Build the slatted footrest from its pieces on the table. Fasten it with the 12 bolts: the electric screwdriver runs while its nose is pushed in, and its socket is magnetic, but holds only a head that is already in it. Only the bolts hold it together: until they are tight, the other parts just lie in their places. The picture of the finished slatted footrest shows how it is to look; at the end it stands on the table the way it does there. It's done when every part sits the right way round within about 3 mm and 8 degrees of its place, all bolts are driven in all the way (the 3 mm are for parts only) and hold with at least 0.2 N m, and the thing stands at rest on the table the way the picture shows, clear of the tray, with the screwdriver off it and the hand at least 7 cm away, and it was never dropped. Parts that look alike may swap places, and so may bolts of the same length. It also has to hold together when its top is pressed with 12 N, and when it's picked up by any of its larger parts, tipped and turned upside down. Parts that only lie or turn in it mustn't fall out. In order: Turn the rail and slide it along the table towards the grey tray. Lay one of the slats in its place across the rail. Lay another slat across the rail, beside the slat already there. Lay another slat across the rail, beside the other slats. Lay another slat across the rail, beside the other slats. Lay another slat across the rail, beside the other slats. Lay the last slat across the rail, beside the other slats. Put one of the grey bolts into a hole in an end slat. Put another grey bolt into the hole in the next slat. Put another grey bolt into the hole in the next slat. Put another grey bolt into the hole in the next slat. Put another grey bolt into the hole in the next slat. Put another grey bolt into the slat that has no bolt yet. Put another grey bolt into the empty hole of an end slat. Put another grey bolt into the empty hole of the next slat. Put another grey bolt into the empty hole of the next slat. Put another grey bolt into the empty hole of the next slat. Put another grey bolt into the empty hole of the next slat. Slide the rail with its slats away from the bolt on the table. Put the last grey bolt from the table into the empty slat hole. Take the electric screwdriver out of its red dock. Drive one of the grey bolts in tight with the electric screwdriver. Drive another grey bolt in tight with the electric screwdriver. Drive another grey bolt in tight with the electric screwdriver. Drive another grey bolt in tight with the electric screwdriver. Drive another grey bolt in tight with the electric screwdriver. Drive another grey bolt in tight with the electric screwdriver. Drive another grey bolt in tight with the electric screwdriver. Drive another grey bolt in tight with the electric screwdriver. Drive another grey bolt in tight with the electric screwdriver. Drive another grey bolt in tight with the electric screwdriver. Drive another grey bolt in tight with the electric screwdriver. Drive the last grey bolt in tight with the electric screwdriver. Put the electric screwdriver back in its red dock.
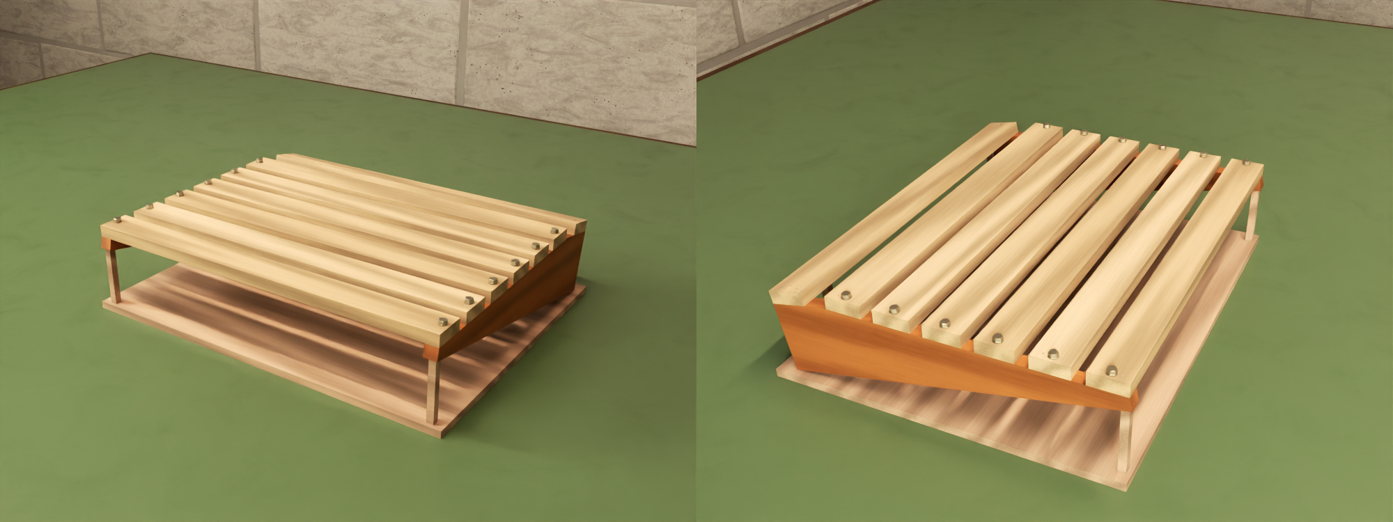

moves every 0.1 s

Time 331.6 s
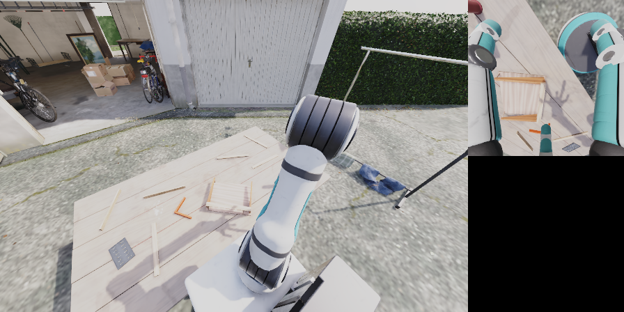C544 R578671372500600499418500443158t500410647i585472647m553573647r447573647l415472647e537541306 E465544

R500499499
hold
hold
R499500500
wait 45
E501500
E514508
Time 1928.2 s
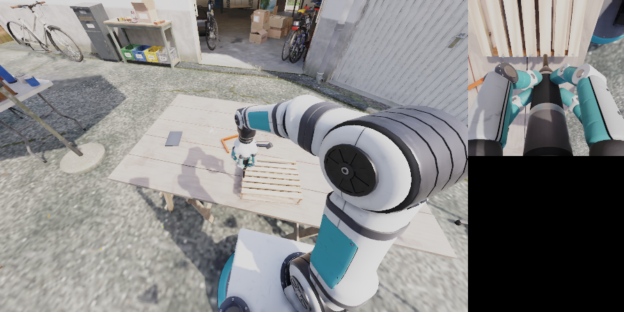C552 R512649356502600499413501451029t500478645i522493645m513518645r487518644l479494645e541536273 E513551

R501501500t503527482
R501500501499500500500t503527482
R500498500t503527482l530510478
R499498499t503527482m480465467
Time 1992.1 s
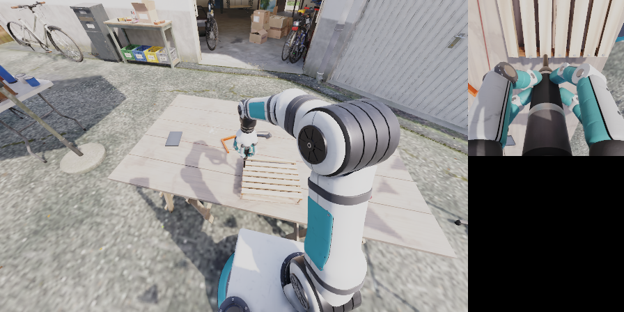C551 R514652374500600499413500451028t500477645i522492645m513518645r487517644l479493644e539542287 E513551

Rt497529481
R501505498t497529481
Rt497529480
R501505498t497529480
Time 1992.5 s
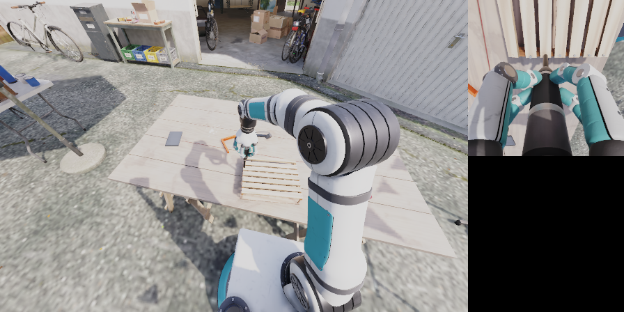C551 R514652374500600499413500451028t500477645i522492645m513518645r487517644l479493644e539542287 E513551

Rt497529480
Rt497529481
Rt497529481
Rt497529481
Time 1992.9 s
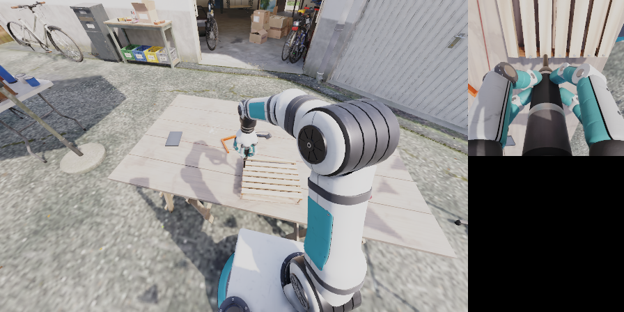C551 R514652374500600499413500451028t500477645i522492645m513518645r487517644l479493644e539542287 E513551

Rt497529480
Rt497529480
Rt497529481
Rt497529481
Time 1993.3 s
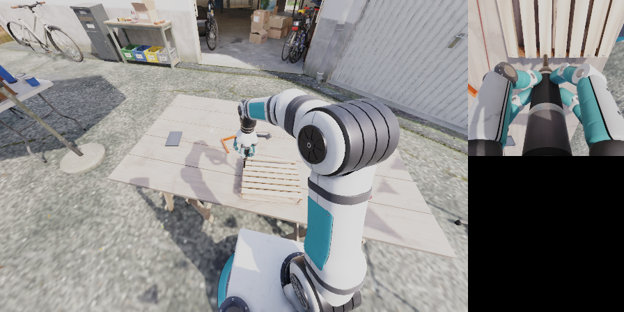C551 R514652374500600499413500451028t500477645i522492645m513518645r487517644l479493644e539542287 E513551

Rt497529481
Rt497529481
Rt497529481
Rt497529481
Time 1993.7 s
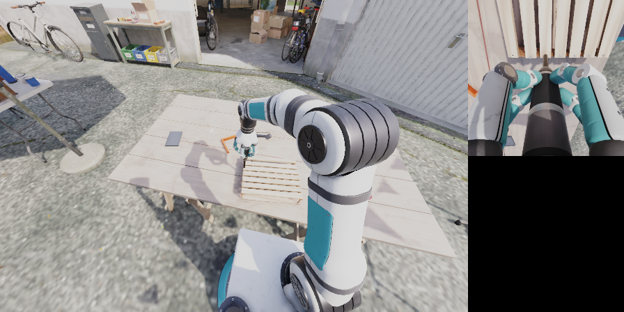C552 R514653374500600499413500451028t500477645i522492645m513518645r487517644l479493645e539542287 E513551

Rt497529481m480468471
R501504498t497529481
Rt497529481
Rt497529481
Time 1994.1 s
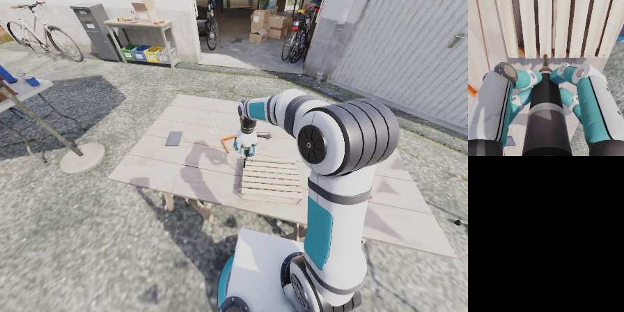C551 R514653374500600499413500451028t500477645i522492645m513518645r487517644l479493645e539543288 E513551

Rt497529481
Rt497529481
Rt497529481l537512472
Rt497529481
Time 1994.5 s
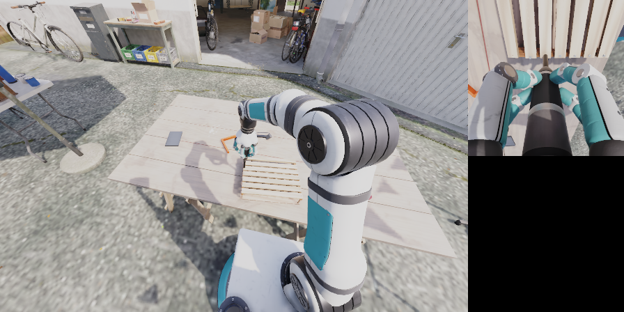C552 R514653374500600499413500451028t500477645i522492645m513518645r487517644l479493645e539543288 E513551

Rt497529481
Rt497529480
Rt497529480
Rt497529480
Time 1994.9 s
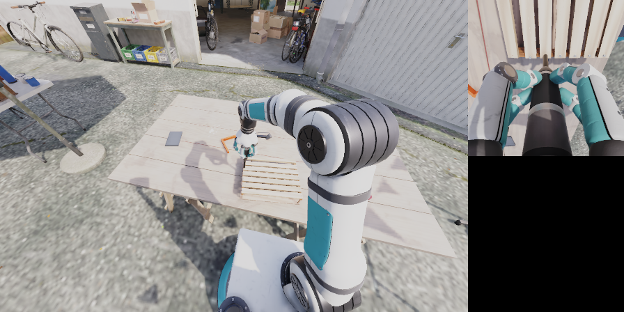C552 R514653374500600499413500451028t500477645i522492645m513518645r487517644l479493645e539543288 E513551

Rt497529480
Rt497529480
Rt497529480
Rt497529480
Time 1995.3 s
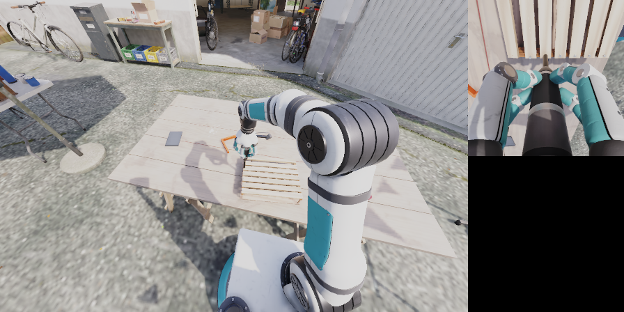C552 R514653374500600499413500451028t500477645i522492645m513518645r487517644l479493645e539543288 E513551

Rt497529480
R501503499t497528481l537508472
R501503498t497528481i466521470m471475471r511464472l537497473
Rt497528481i466524470m468477472r508463473l537492474
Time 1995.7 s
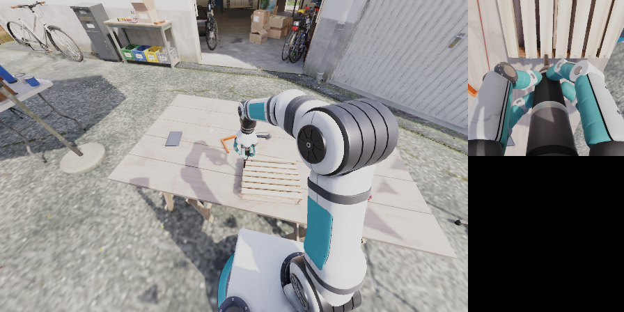C552 R514653374500600499413500451029t500478645i521486645m521512644r496520643l481500644e539543288 E513551

Rt497528481i466524469m468477471r508463472l537493473
Rt498528481i466523469l536494475
Rt498529481m472475471r512465472l536498475
Rt498529481i466519471m475474472r516467473l537502475
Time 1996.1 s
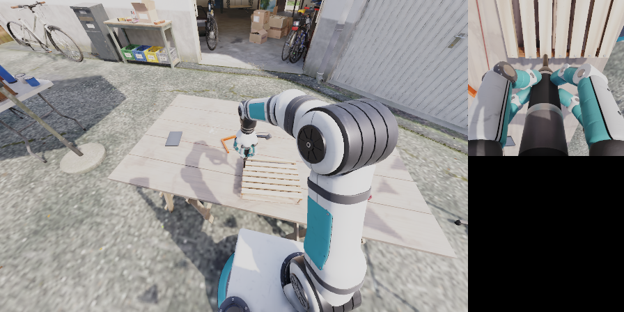C552 R514653374500600499413499451028t500477645i521495644m509518643r483514644l478489645e539543288 E513551

Rt497530480i466515471r520469472l537508473
Rt497529481i467512472m483470473r525471471l538513472
Rt497529481i467511472m485469473r526472471l537514472
Rt497529481r526473472l537514473
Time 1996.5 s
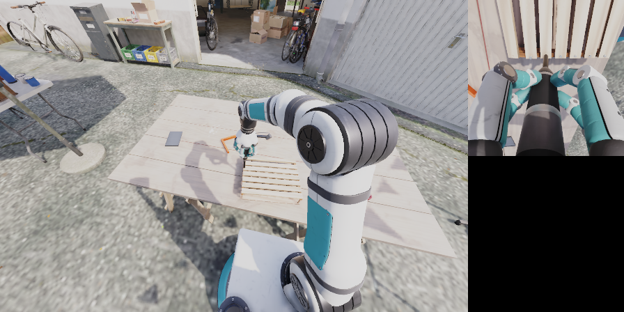C552 R514653374500600499413500451029t500477645i520495644m508519643r482514644l478489645e539543288 E513551

Rt497530480i466511472m485469473l536514473
Rt497530480i466510472r526472471l537515472
Rt497530480m486468473r527472471
Rt497530480i466510473l537515472
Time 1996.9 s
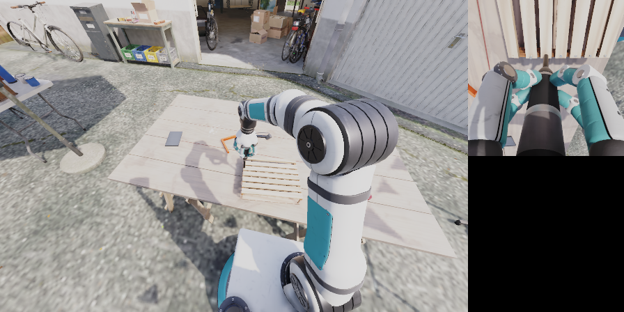C552 R514653374500600499413500451028t500477645i520494644m509519643r483515644l478490645e539543288 E513551

R501499498t497530480r526473472
R501494498t496530480l538515470
R500493498t496530480m485468474r526472471l539515469
R500495498t496530480i466510472l539515468
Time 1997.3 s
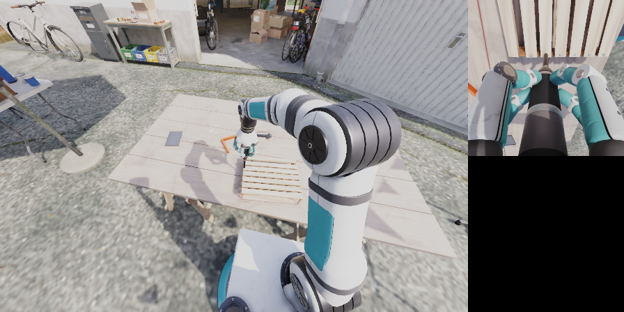C552 R514652373500600499413499451028t500477645i521493645m512518644r486517644l478492645e539542287 E513551

R499494496501500499500t496530480i465511472l539514468
R497494494504500497500t496530480l539512469
R501495494503500499500t496530480l539510469
R508496497501499505500t496530480m479471473r520468471l539508469
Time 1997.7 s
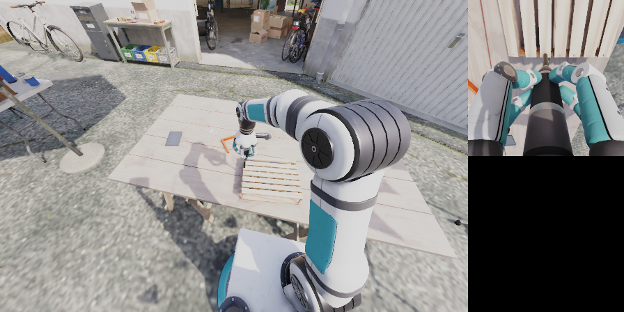C552 R514651372502600502413503451029t500477645i521490645m516516645r490519644l479496645e539541284 E513551

R510496503497500506500t497530480i465515472l539506469
R504496509492500502500t497530480m477472473
R496497507493500497500t497530480i465516471m477473473r518467471l539505469
R492498499500500494500t497530480m476473473
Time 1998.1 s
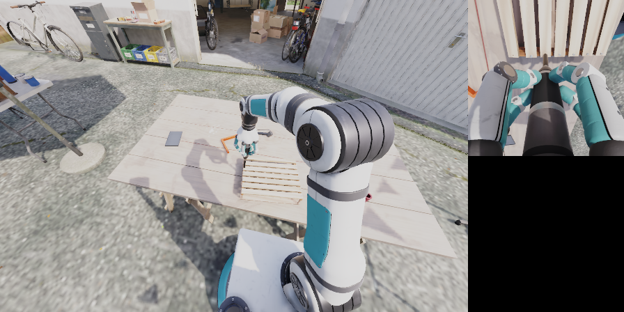C552 R515651375499600494413496451029t500477645i522490645m516516645r490518644l479495645e539543289 E513551

R494496493504500496500t497530480r518467471l540505469
R501495494503500500500t497530480l539505470
R505497500501500502500t497530480l536507473
R504498504t497530480r521469471l536508473
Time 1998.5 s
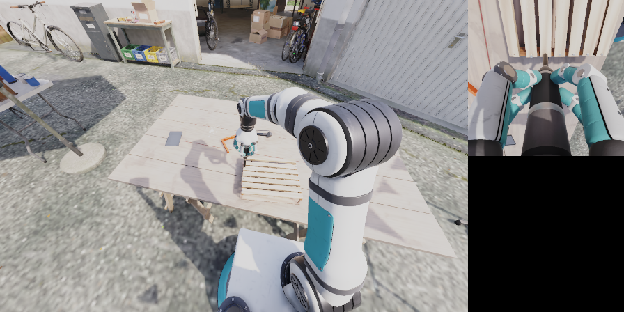C552 R514650374501600498413500451028t500477645i522493645m513518645r487516644l479492645e539542287 E513551

R502498507t497530480l537509471
R501498508t497530480m480471473l538510469
R501498506t497530480
R501498502t497530480i464512472l538510471
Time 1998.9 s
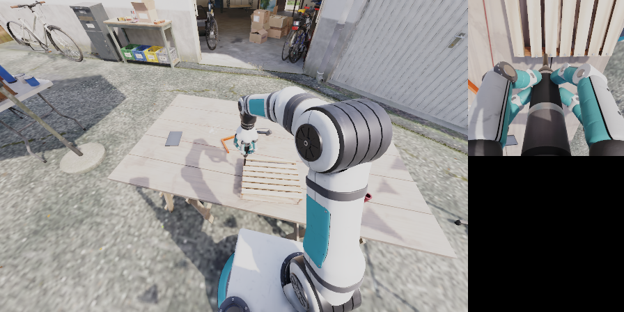C552 R515650377501600498413499451028t500477645i522493645m513518645r487516644l479492645e539544289 E513551

Rt497530480l537510471
Rt497530480r522470471l538510470
R501498499t497530480
Rt497530480l538510469
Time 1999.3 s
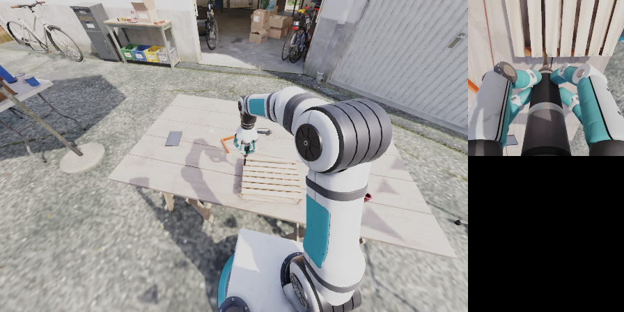C552 R515650377501600498413500451028t500477645i522493645m513517645r487517644l479492645e539544289 E513551

Rt497530480
Rt497530480
Rt497530480
Rt497530480i464512472
Rt497530480
Rt497530480
Rt497530480
Rt497530480
Rt497530480
R501496499t497530480i464511472
R501495500t497530480l539510469
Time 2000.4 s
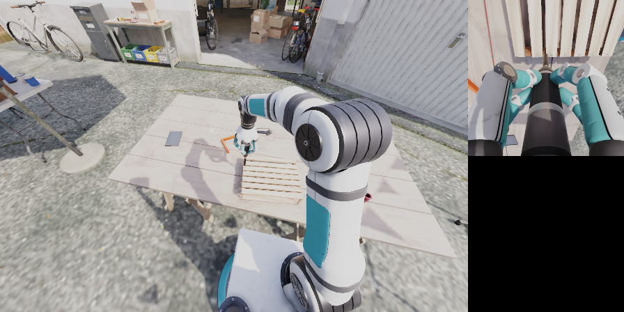C552 R515650377501600498413500451028t500477645i522492645m513517645r487517644l479493645e539544289 E513551

R501493503501500500500t497530480
R500492506t497530480
R500494508t497530480
R501497509501500500500t497530480m479472474
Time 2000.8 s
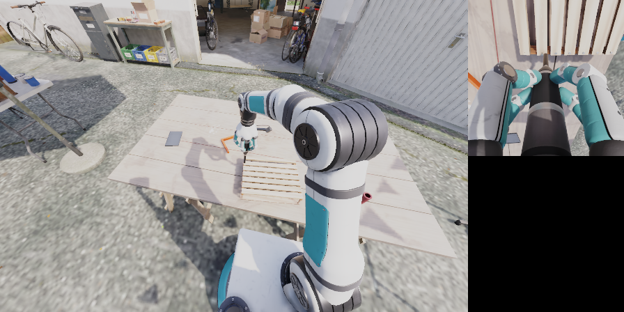C552 R515648380501600499413500451028t500477645i522492645m514517645r487517644l479493645e538544290 E513551

R501499506t497530480
R501499503t497530480
Rt497530480
Rt497530480l539509468
Rt497530480
Rt497530480
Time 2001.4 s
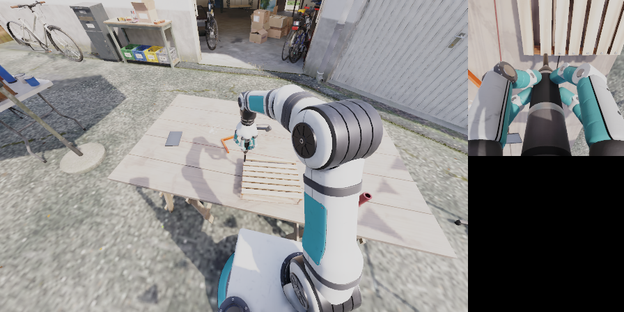C552 R515649382501600499413500451028t500477645i522492645m514517645r487517644l479493645e538545292 E513551

Rt497530480
Rt497530480
Rt497530480
Rt497530480
Rt497530479
Rt497530479
Rt497530479
Rt497530480
Rt497530480
Rt497530480m479473474
Rt497530479
Rt497530479
R500499498t497530479r521469471
R500500498t497530479
R500500499t497530479i464511472
R501499500t497530479
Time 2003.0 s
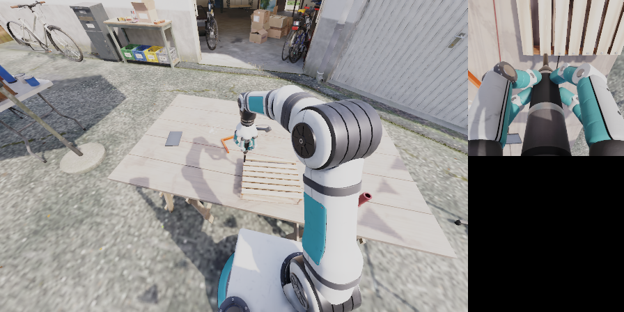C552 R514650382501600499413500451028t500477645i522492645m513517644r487517644l479493645e538545292 E513551

R501498500t497530480
R500498499t497530480
R498498498t497530479
R498498496t497530479
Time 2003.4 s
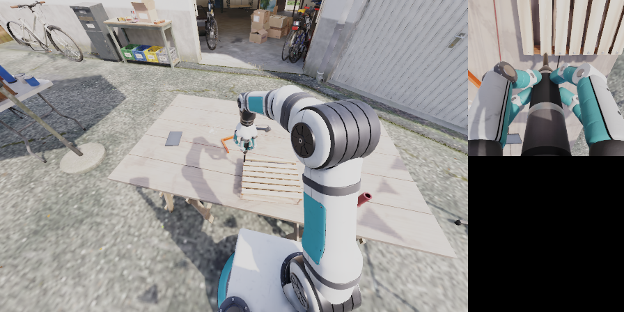C552 R514650382501600499413500451028t500477645i522492645m513517644r487517644l479493645e538545292 E513551

R500498496t497530479
R502498496t497530480i464510472m479473475
R503498498t497530480
R504498499t497530480
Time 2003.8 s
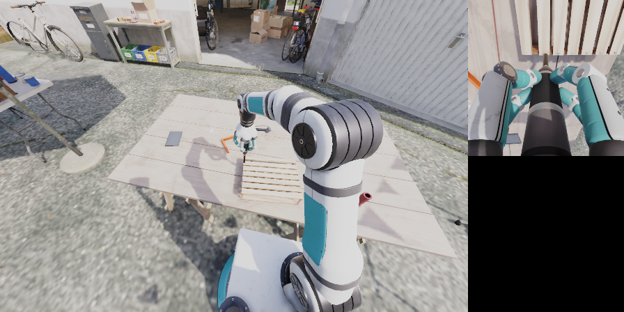C552 R514650381501600500413500451028t500477645i522492645m513517645r487517644l479493645e538545291 E513551

R503498500t497530480
R503498501t497530480
R501498502t497530479
R499498502t497530479
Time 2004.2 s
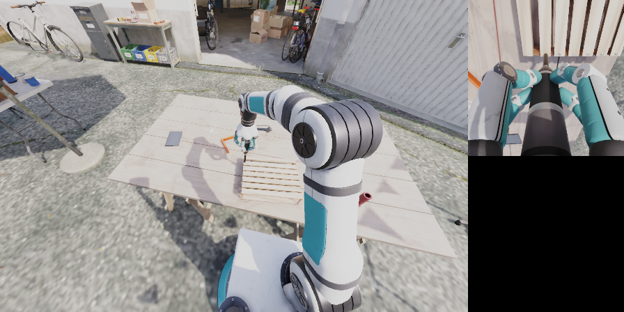C552 R515650382501600499413500451028t500477645i522492645m513517645r487517644l479493645e538545292 E513551

R498498501t497530480
R498498499t497530480
R498498497t497530480
R498498496t497530479
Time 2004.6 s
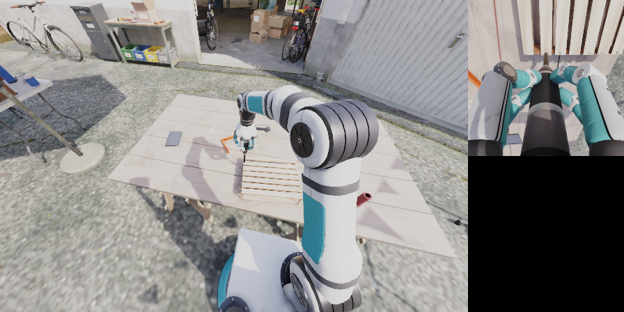C552 R514650382501600499413500451028t500477645i522492645m513517645r487517644l479492645e538546292 E513551

R500498495t497530480
R502498495t497530480
R504498497t497530480l538509469
R505498499500500500500t497530480
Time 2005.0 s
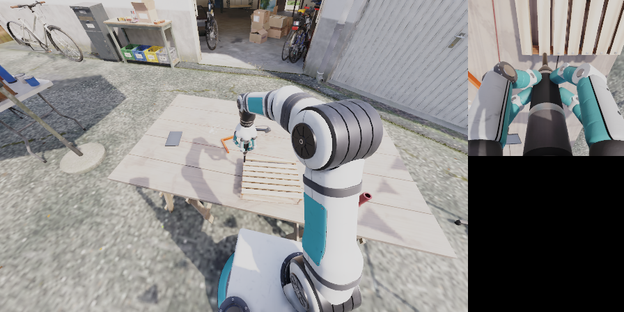C552 R514650381501600500413501451028t500477645i522492645m513517645r487517644l479492645e538545291 E513551

Rt497530480
R501498500t497530479l539510468
R499499501t497530479
Rt497530479
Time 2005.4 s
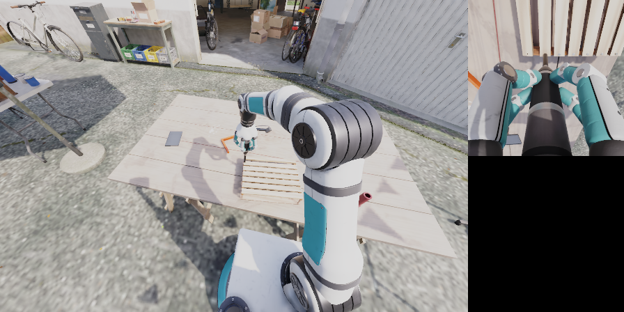C552 R515650382501600500413501451028t500477645i522492645m513517645r487517644l479493645e538545292 E513551

Rt497530480
Rt497530480
Rt497530480
Rt497530479
Rt497530479
Rt497530480
R501498499t497530480
R501499499t497530480
R501500499t497530479
R501501499t497530479
R501502499t497530479
R501503499t497530479
